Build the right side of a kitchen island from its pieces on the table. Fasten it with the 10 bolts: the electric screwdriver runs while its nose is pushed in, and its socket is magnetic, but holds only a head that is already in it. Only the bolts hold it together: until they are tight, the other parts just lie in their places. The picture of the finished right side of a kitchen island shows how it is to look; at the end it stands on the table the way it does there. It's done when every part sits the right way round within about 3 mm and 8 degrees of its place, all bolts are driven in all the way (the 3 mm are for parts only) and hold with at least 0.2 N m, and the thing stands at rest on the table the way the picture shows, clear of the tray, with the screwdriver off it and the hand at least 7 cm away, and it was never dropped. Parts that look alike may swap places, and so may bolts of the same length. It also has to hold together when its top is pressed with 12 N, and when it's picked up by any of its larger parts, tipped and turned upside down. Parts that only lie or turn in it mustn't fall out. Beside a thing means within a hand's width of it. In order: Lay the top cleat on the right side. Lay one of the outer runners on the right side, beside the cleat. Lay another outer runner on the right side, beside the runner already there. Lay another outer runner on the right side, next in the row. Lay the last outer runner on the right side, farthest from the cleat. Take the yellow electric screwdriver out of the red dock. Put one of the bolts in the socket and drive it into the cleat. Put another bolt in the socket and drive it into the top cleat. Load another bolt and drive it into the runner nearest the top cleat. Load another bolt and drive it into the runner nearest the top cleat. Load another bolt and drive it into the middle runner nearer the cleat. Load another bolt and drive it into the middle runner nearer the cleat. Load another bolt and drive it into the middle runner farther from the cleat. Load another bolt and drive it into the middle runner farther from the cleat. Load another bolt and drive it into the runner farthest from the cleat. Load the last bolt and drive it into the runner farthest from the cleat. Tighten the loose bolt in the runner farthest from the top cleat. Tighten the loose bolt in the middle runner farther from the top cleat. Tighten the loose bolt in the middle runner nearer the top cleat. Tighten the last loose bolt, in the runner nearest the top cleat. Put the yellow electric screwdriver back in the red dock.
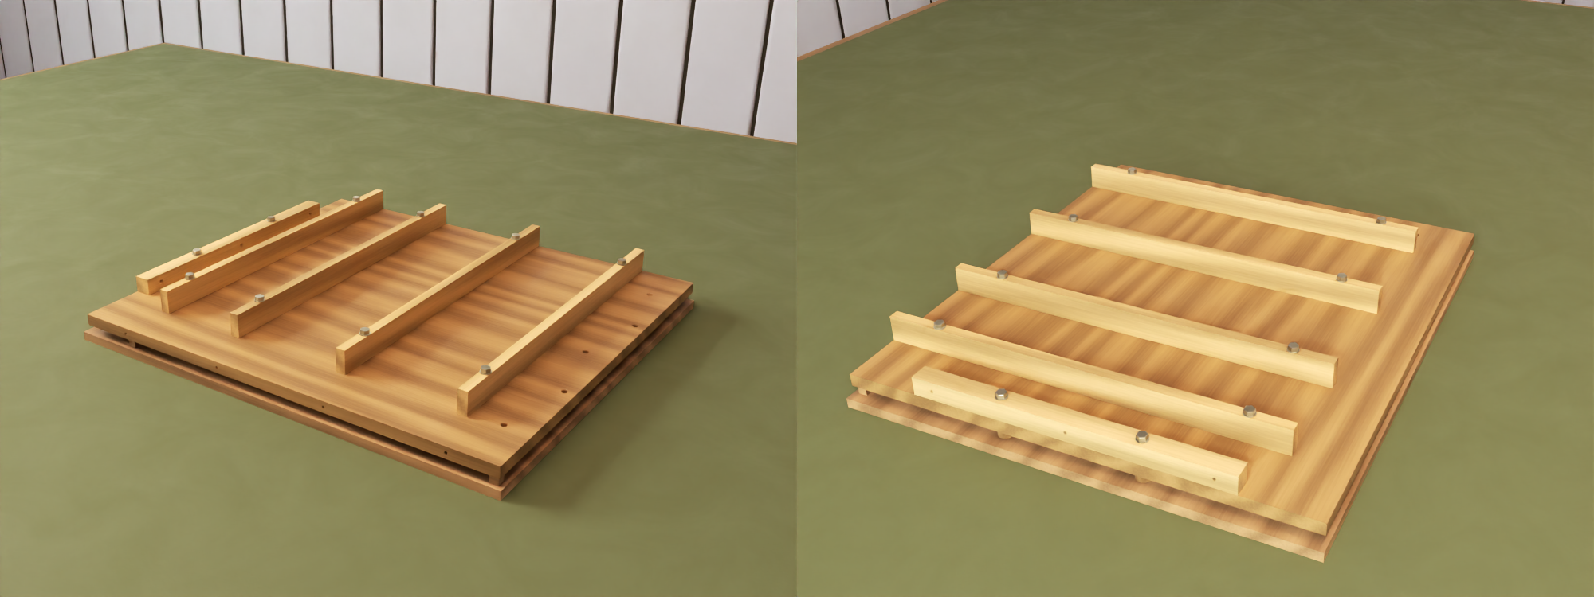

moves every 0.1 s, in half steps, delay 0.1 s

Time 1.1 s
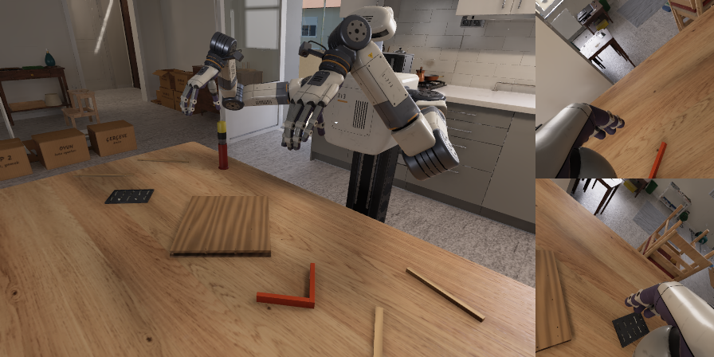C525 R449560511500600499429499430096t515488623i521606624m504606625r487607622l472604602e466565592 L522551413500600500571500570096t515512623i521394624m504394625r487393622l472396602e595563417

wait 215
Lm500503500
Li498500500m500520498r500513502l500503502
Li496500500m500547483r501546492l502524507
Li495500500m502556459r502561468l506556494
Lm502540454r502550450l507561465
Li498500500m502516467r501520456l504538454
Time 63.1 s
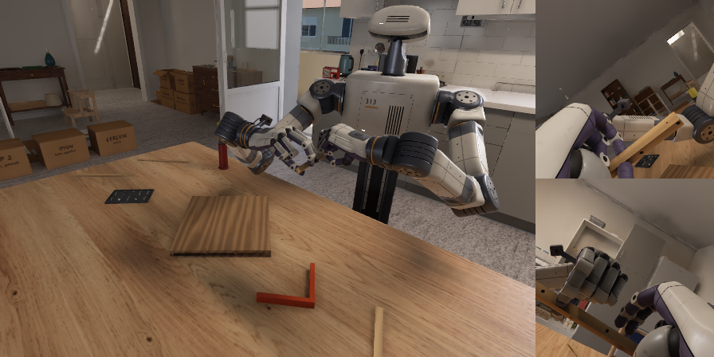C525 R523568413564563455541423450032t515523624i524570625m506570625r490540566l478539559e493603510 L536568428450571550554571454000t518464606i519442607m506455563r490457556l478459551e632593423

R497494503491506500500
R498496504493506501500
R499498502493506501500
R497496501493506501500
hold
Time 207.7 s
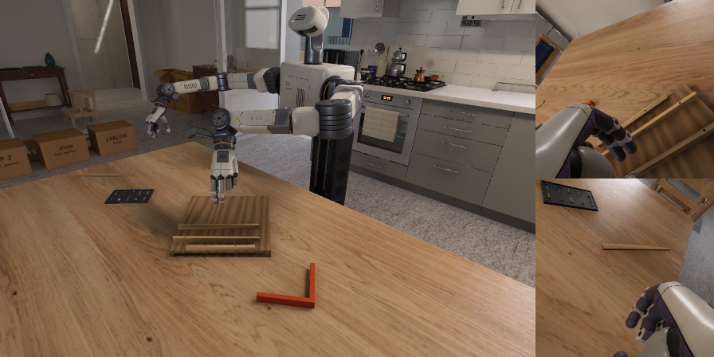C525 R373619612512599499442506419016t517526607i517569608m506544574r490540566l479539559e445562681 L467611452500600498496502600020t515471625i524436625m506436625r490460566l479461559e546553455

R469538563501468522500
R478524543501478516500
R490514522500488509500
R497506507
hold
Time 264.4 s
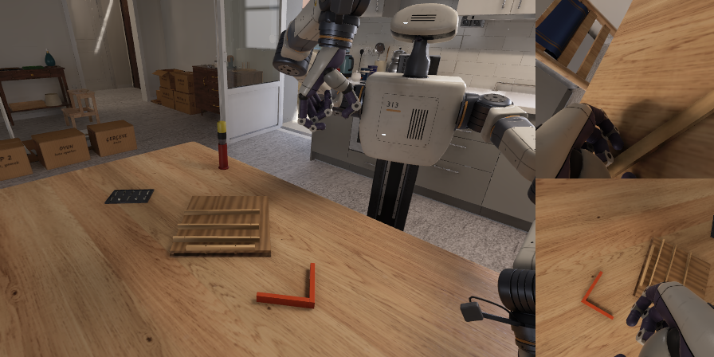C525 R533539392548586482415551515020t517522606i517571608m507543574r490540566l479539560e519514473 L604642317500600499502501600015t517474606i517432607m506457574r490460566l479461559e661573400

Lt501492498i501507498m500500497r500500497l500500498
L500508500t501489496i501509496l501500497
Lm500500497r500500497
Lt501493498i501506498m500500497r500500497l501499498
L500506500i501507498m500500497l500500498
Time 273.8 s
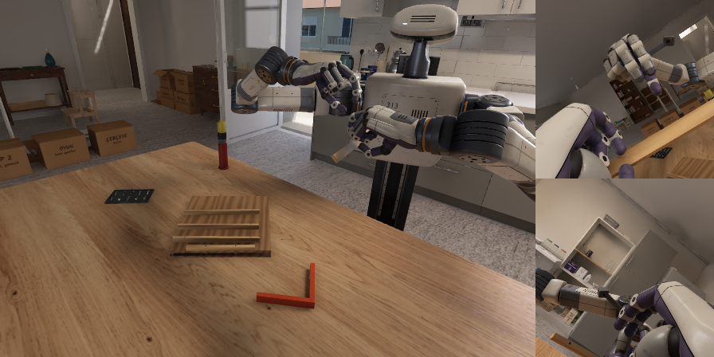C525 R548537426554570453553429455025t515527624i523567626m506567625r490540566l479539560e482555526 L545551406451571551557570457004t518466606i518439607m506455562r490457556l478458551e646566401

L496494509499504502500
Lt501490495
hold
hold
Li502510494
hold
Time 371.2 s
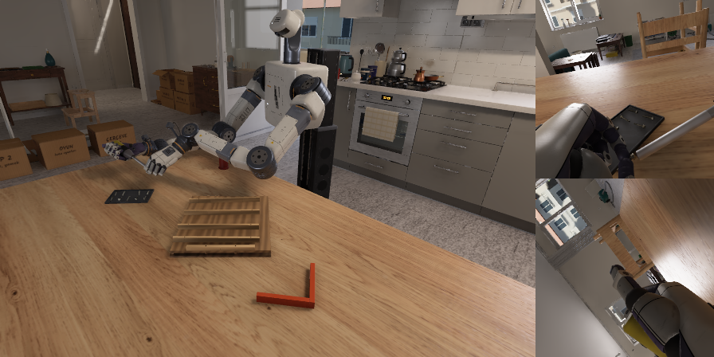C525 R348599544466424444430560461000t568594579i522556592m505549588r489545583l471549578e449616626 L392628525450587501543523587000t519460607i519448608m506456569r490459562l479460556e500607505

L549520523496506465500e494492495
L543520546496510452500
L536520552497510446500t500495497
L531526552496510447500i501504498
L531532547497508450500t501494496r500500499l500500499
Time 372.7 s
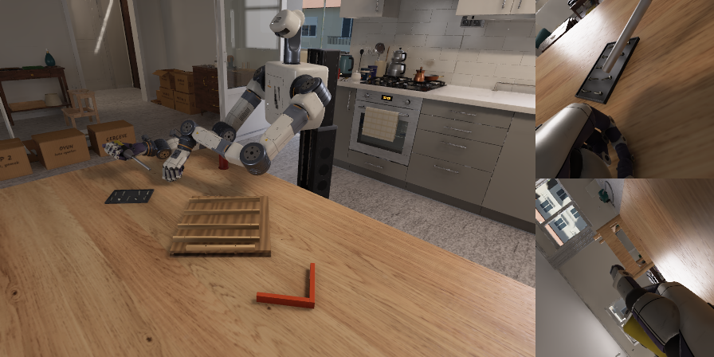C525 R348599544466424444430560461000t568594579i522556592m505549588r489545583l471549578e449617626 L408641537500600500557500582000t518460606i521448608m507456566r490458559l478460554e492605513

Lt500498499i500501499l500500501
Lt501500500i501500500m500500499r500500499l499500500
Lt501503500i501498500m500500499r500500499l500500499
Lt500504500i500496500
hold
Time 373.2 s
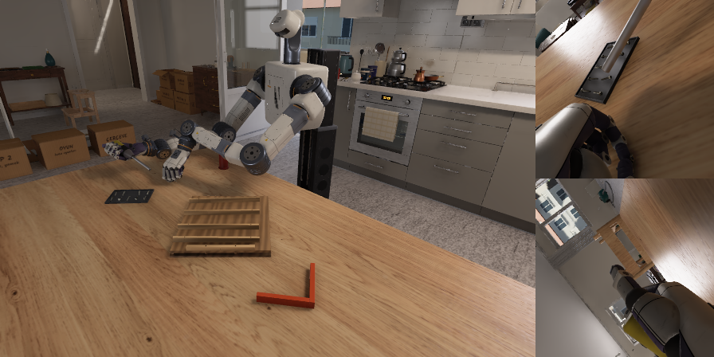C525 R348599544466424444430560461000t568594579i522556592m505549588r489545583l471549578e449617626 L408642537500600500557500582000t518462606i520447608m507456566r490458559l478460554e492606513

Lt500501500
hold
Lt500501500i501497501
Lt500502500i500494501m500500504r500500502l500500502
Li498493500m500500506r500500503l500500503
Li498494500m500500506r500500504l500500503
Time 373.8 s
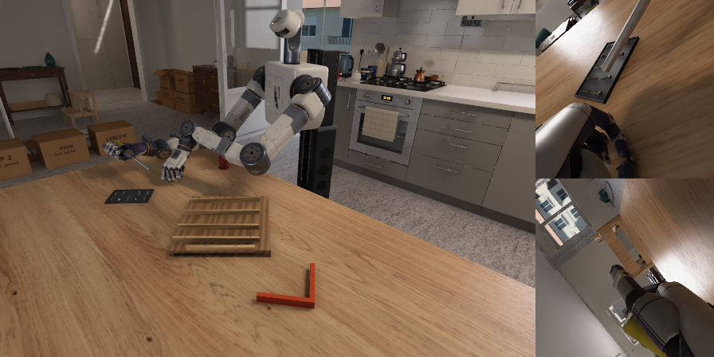C525 R348599544466424444430560461000t568594579i522556592m505549588r489545583l471549578e449617626 L408642537500600500557500582001t518465606i520441608m507456568r490459560l478460555e492606513

Lt499501500i498496500m500500504
L502492501i499501500r500500502l500500502
L502482501r500500502
L499466502i500503500
L499456502r500501502l501501502e488480492
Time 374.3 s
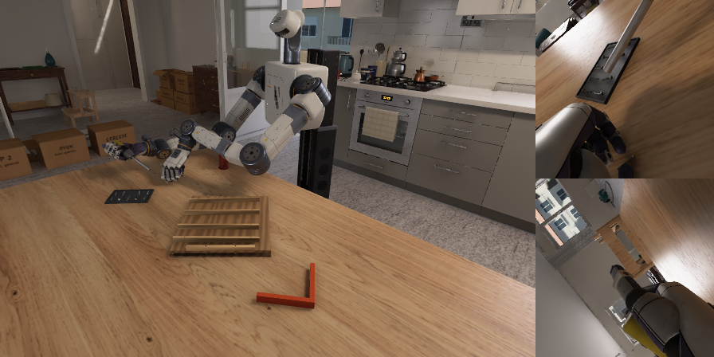C525 R348599544466424444430560461000t568594579i522556592m505549588r489545583l471549578e449617626 L408640537500600500557500582004t517466606i518438608m507456574r490459564l478460558e491605512

L512458499
L528470491m500500501
L538484489
L538488489
L527492495
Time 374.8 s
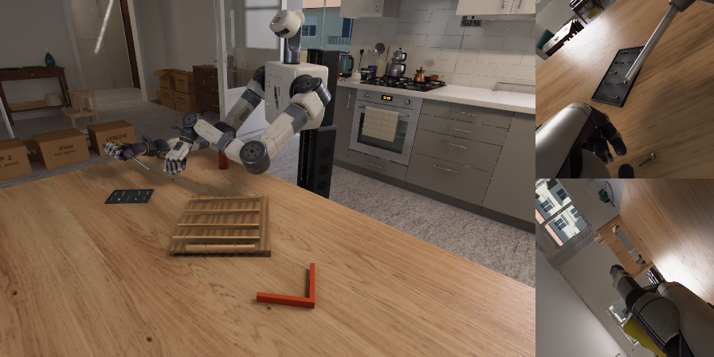C525 R348599544467424444430560461000t568594579i522556592m505549588r489545583l471549578e449617626 L413632536500600500557500582003t517466606i518440608m507457574r490460566l479461560e493603508

hold
hold
hold
hold
hold
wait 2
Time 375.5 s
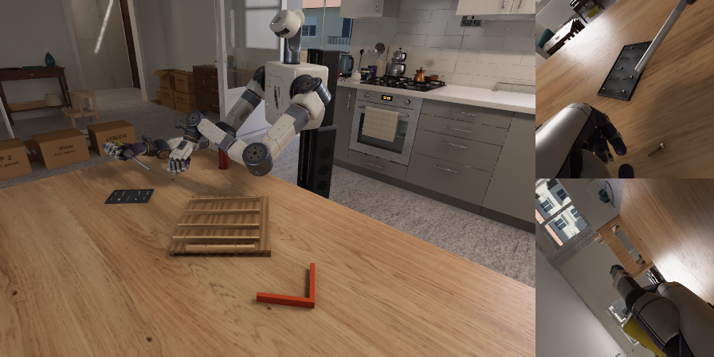C525 R348599544466424444430560461000t568594579i522556592m505549588r489545583l471549578e449617626 L415632536500600500557500582003t517466606i518440608m507457574r490460566l479461560e494604507

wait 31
R500492500503500497500 L500500500
R496470498511500490500 L491506500
R494452499520500485500 L483514503
R490452508527504479500 L477518507500502500500
R491470515531508477500e419444599 L477520507
R492496527529512476500e415426602 L478522505
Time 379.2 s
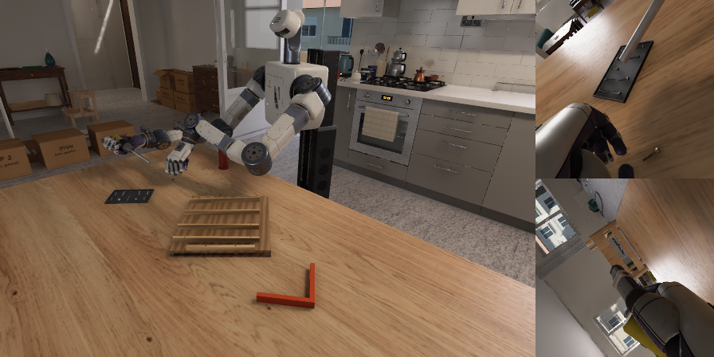C525 R346592544458436435436571471000t568594579i522556592m505549588r489545583l471549578e438612640 L412634536500600500558500582003t517466606i518440608m507457574r490460566l479461560e492604510

R492536545524516482500e445448585 L480526504
R492574560517520486500 L487530505
R492592560514520489500e517522534 L491528505
R494584552510518492500 L497520501
R492566541508514493500 L500510500
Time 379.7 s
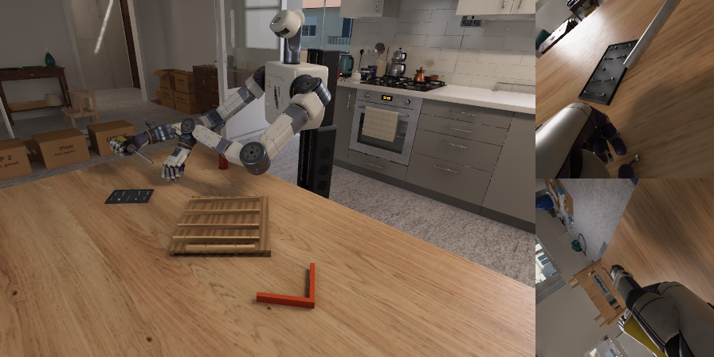C525 R344605555442453433443582492000t568594579i522556592m505549588r489545583l471549578e435610653 L408641537500600500558500582003t517466606i518440608m507457574r490460566l479461560e492605512

R496546527505510494500
R499520513503506497500
R500506504 L502500501
hold
hold
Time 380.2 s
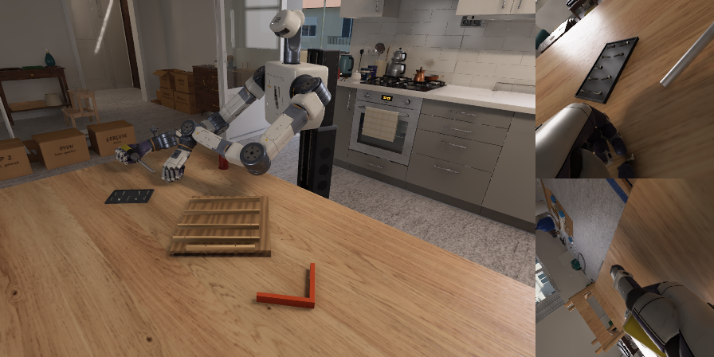C525 R343614561437457436445583498000t568594579i522556592m505549588r489545583l471549578e437612654 L408642537500600500558500582003t517466606i518440608m507457574r490460566l479461560e492605512

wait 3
L500502500
hold
L500504500
L502504501500502500500
Li500501500
Lt500499500i500501500
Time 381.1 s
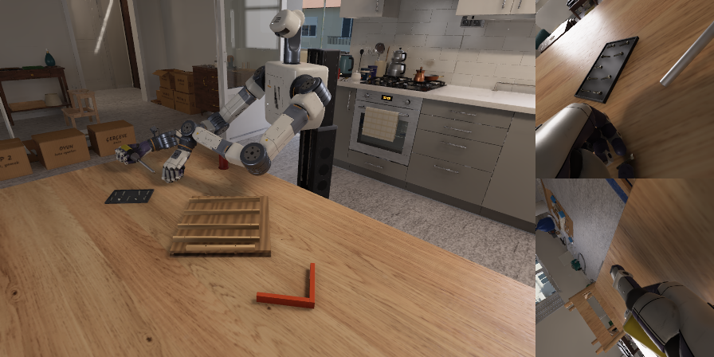C525 R343614560437457436445583498000t568594579i522556592m505549588r489545583l471549578e437612654 L408642537500600500558500581003t517466606i518440607m507457574r490460566l479461560e492606512

Lt501497499i501504499m500500498r500500498l500500498
Lt501495498i501506498m500500497r500500497l500500497
Lt501495498m500500497r500500497l501500497
Lt500496498i500504498m500500497r500500497l501500497
L500502500t500497499m500500497r500500497
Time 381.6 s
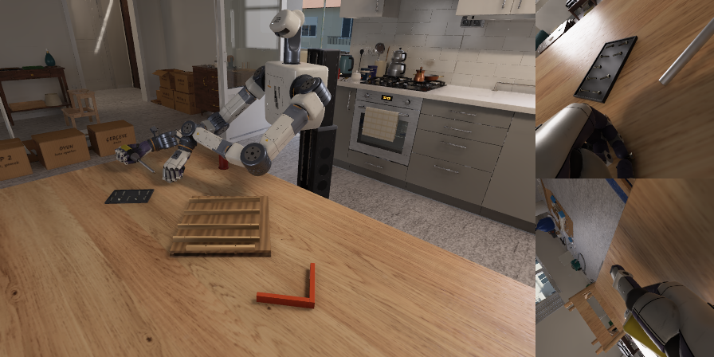C525 R343614560437457436445583498000t568594579i522556592m505549588r489545583l471549578e437612654 L408642537500600500558500581000t518461604i519445605m507457571r490460563l479461557e492606512

Lt500499500i500501500m500500497r500500497l500500498
L500502500t500498500i500502500m500500497r500500497l500500498
Lm500500497l500500498
Lm500500497r500499497l500499498
Lt500499500i500501501m500500497
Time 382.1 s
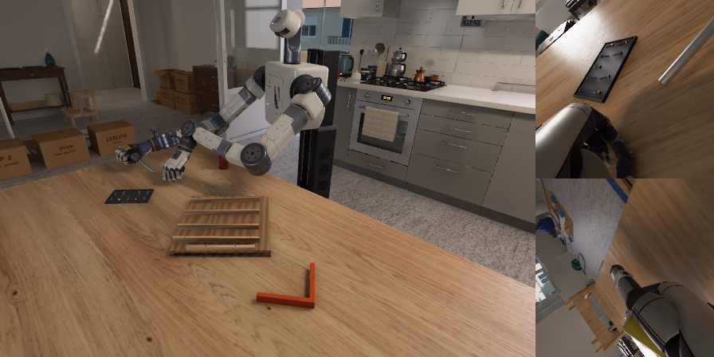C525 R343613560437457436445583498000t568594579i522556592m505549588r489545583l471549578e437612654 L408642537500600500558500581000t518460604i519446605m507456566r490460559l479460553e492606512

Lt500500501i500500501m500499499r500499499
Lt500501501m500499501r500499501l500499501
Li500499501m500500503r500500502l500500502
Lt500498499i500501500r500500502
Lt500497499i500503500m499500500r499500500l501500500
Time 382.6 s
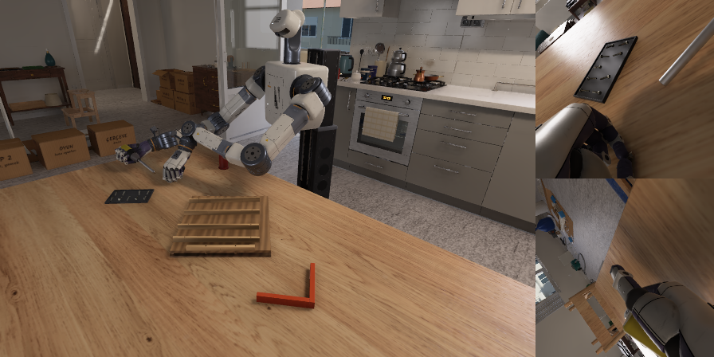C525 R343613560437457436445583498000t568594579i522556592m505549588r489545583l471549578e437612654 L408642537500600500558500581000t518460605i519446606m507456567r490459559l479460554e492606512

Lt500498499i500501500l500500499
Li500502500
Lt500498499
Lm500500501
Ll501500501
Le531584594
hold
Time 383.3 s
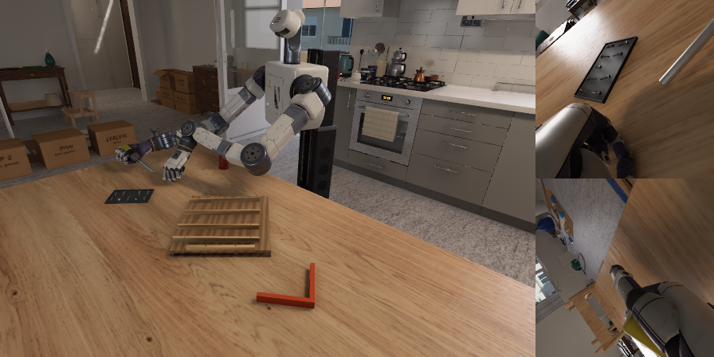C525 R343613560437457436445583498000t568594579i522556592m505549588r489545583l471549578e437612654 L408642537500600500558500581000t518460605i519446606m506456567r490459559l479460554e493609515

Lt500497499i500502499
Li500503499m500500499l500500499
hold
L502502496r500499499
L502496496m500500499
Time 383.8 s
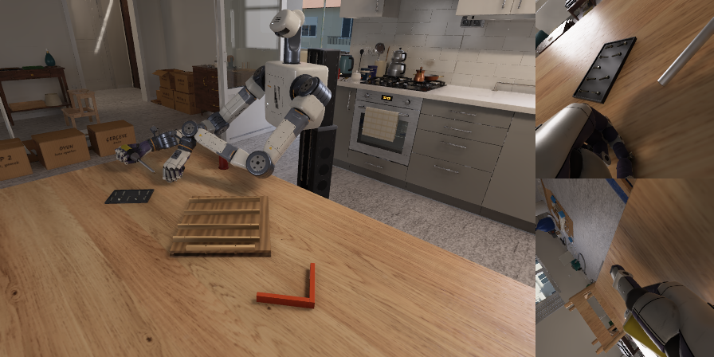C525 R343614561437457436445583498000t568594579i522556592m505549588r489545583l471549578e437612654 L408642538500600500559500581000t518460605i519447606m506456566r490459559l478460553e496616524

L502488496t500498499i500502499
L496482498506500501500m500500501r500500501l501500501
L487480499516500503500t500497499
L477488498531502505500i500503499
L467494496543502507500t500496499m500500499r500500499l500500499e497490483
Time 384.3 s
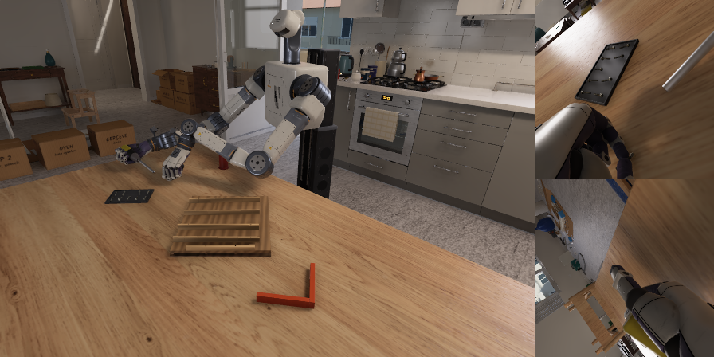C525 R343614560437457436445583498000t568594579i522556592m505549588r489545583l471549578e437612654 L407639537499600507558495581000t518460605i519447607m506456566r490458559l479460554e495615524

L461500493552502506500t500496498i501505498e496486476
L456498491558502509500t500495497i501505497m500499498r500499498l500499498
L459500494558504509500i501506497m500499498r500499498e495488487
L459498499554502507500m500499498r500499498e493482481
L461494504541502506500l500499499
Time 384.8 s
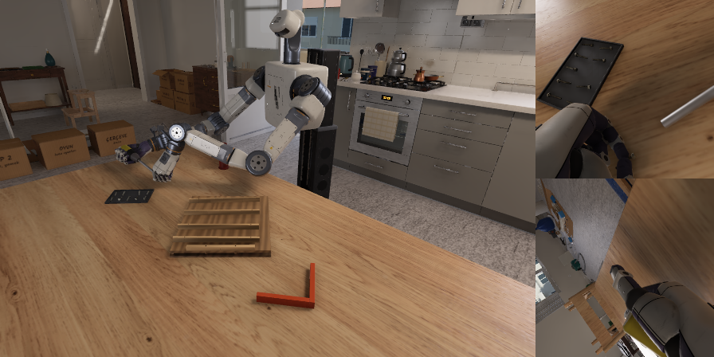C525 R343613560437457436445583498000t568594579i522556592m505549588r489545583l471549578e437612654 L397639538494587548562465570000t518459606i519447607m506455564r490457557l478459552e494612519

L463494509527500504500
L473492512514500504500
L482496509
L490496507
L493496506
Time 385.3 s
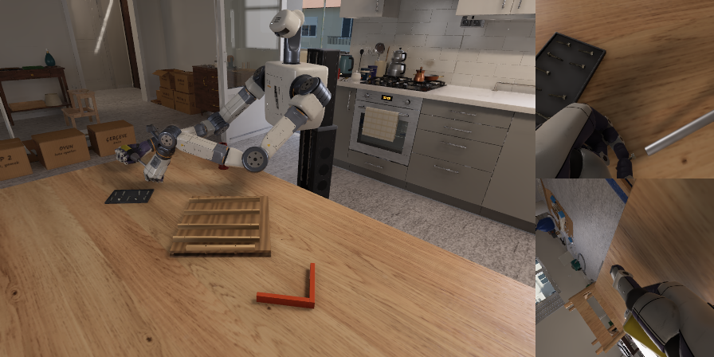C525 R343614561437457436445583498000t568594579i522556592m505549588r489545583l471549578e437612654 L390637540492578562563455564000t518460606i519447607m506455563r490457556l478458551e490609521

hold
hold
hold
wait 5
Lt500495498
Li501506496
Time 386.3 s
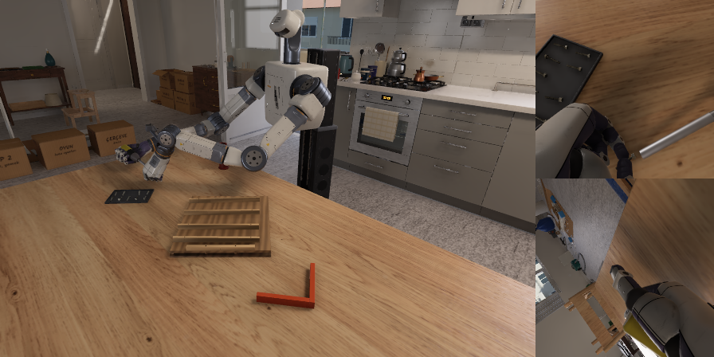C525 R343614560437457436445583498000t568594579i522556592m505549588r489545583l471549578e437612654 L389637541492578562563456564000t518460606i519447607m506455563r490457556l478458551e490609521

hold
L499498502t501491495i502509494
L500494504t502488493i503511492
L497492505i503512491
L497492507
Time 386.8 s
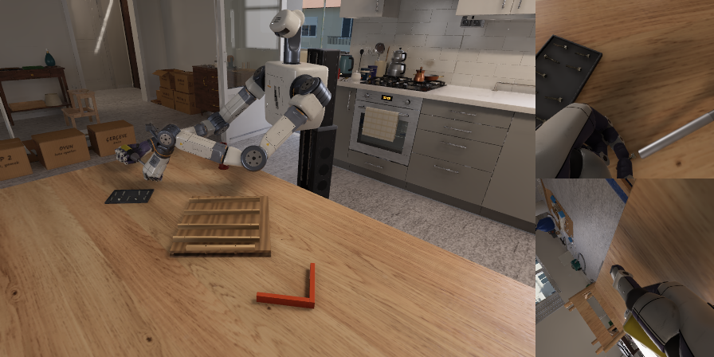C525 R343614560437457436445583498000t568594579i522556592m505549588r489545583l471549578e437612654 L389636541492578562563456564000t518459606i519447607m506455563r490457556l478458551e489609521

L493494506
L493496506
L491496505
L490496511
L488494512
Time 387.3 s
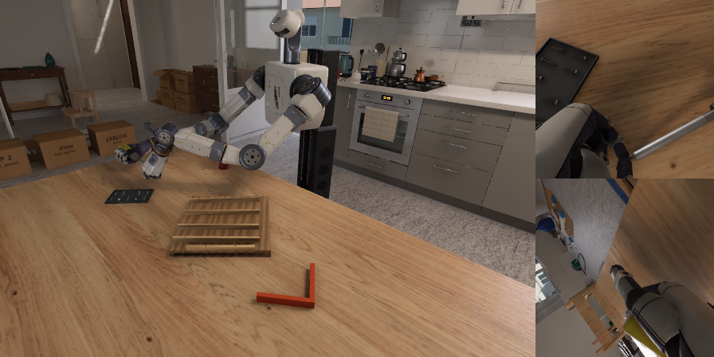C525 R342613561437457436445583498000t568594579i522556592m505549588r489545583l471549578e437612654 L387635542492578562563455564000t518459606i519447607m506455563r490457556l478458551e488608522

L487494514
L489492510
L489494510
L491492509
L494494508
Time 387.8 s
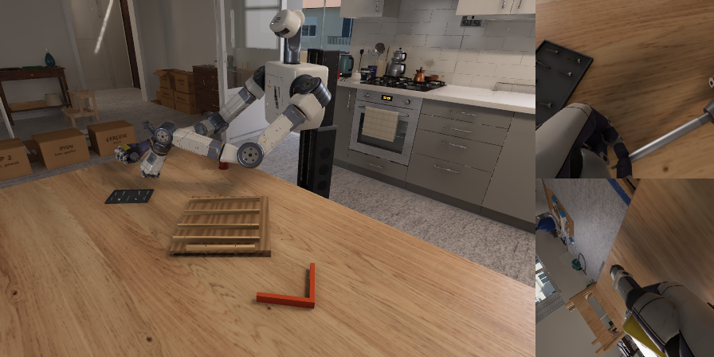C525 R342613561437457435444583499000t568594579i522556592m505549588r489545583l471549578e437612654 L386635544492578562563455564000t517459606i519447608m506455563r490457556l478458551e486606523

hold
hold
hold
Lt502488494
hold
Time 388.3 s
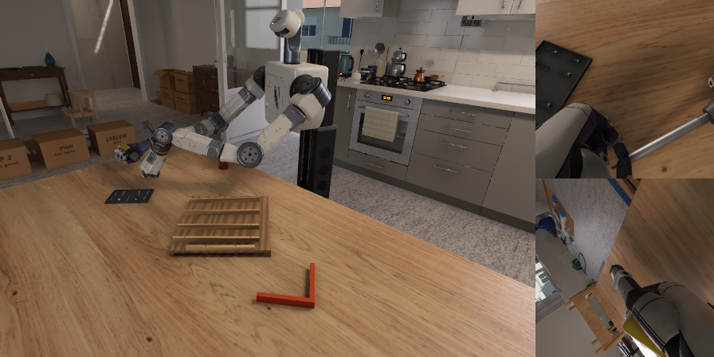C525 R342613561437457435444583498000t568594579i522556592m505549588r489545583l471549578e437612654 L385635544492578562563455564000t517459606i519447608m506455563r490457556l478458551e486606524

hold
Li503513490
hold
hold
hold
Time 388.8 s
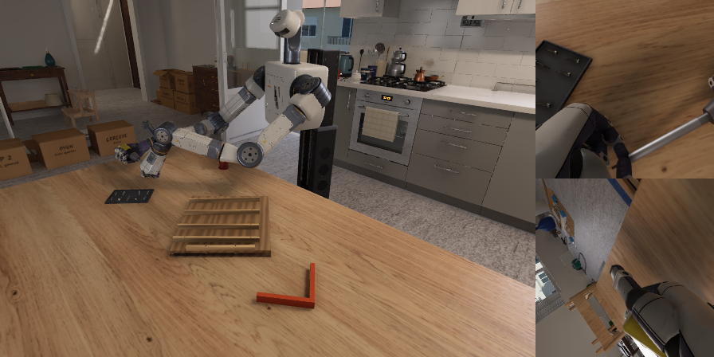C525 R342613561437457435444583499000t568594579i522556592m505549588r489545583l471549578e437612654 L385635544492578562563455564000t517459606i519447608m506455563r490457556l478458551e486606524

Lt502490495i503512491m500500499
L499496502t502492496i502511492
L503498499t502493497i502509493
L506498496t502494497
L507498494t501496498i501506496
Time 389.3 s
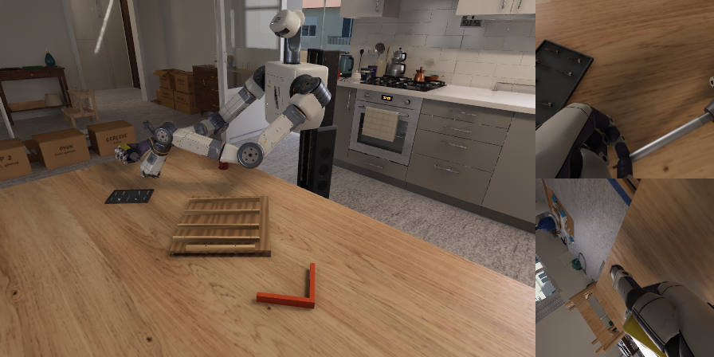C525 R342613561437457435444583498000t568594579i522556592m505549588r489545583l471549578e437612654 L386635544492578562563455564000t518459606i520447608m506455562r490457556l478458551e487607523

L506496496t499499500i499502499
L504496495t499502500i499498500
R503500499499500497500 L504498495t499504500i499496500
L505498494t500508500i499492500m500501502r500501501l500501501
R500498500 L505490489t500506500m500501506r500502504l500500503
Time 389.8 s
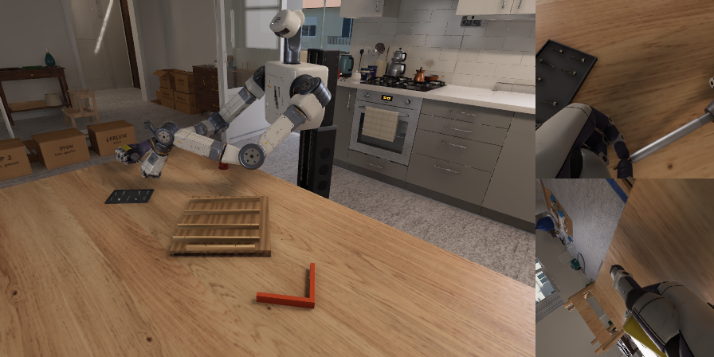C525 R343614560437457436445584498000t568594579i522556592m505549588r489545583l471549578e437612654 L387635542492578562563456564000t517463606i519443608m506455563r490457556l478458551e488608522

L504484486i499496500m500500507l500501504
L503488488m500500506r500503504l501502506
Lt500501500m500500506r500501505
Lm500501505l500501502
Lm500500502r500499503l500500502
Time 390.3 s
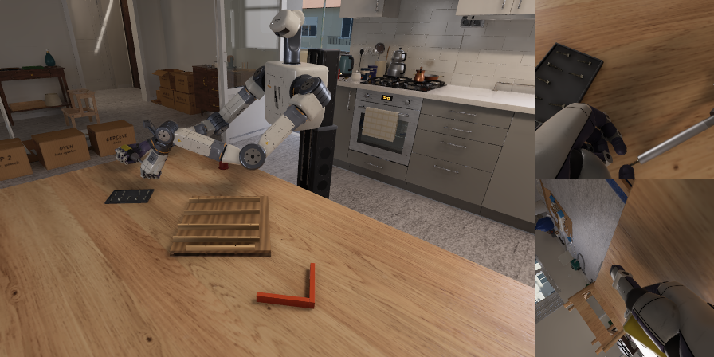C525 R343614560437457436445584498000t568594579i522556592m505549588r489545583l471549578e437612654 L388633540492578562563456564005t517467606i518439608m506456573r490460564l478460558e488607521

Lm500500501r500500502
Lm500500501r500500502
Ll501501501
hold
hold
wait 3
